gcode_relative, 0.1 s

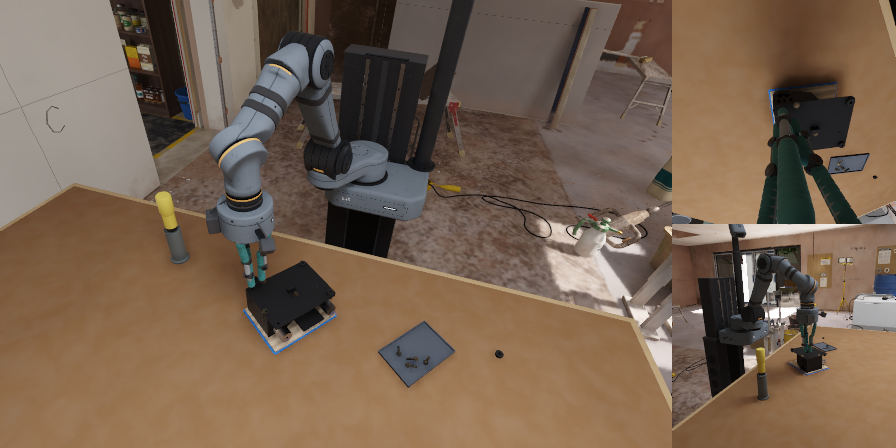R 528 -140 123, -1 1 -100, -100 -2 1, 16. Base. Camera 998 124 704, -76 -16 -63, -26 96 8

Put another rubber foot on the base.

G91 G1 X-0.2 Y-1.8 Z-5.2 A0.0 B0.0 C0.0 S13.8
